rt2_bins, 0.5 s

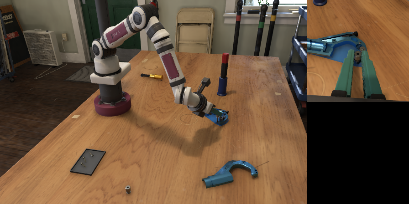R 478 -31 55, 44 66 -61, 84 -55 1, 13. Camera 508 -885 581, -29 82 -49, 95 30 -5

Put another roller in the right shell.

0 128 128 120 128 128 128 255
